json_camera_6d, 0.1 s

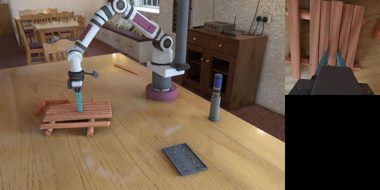R -286 56 1127, -1 92 40, -16 -40 90, 29. Camera 550, -1 -91 -41
{"arm": {"position": [-0.286, 0.056, 1.127], "rotation": [-0.988, 0.058, -0.145, -0.156, -0.398, 0.904], "gripper": 0.029}}

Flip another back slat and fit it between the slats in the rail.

{"arm": {"position": [-0.286, 0.056, 1.127], "rotation": [-0.988, 0.058, -0.145, -0.156, -0.397, 0.904], "gripper": 0.043}}
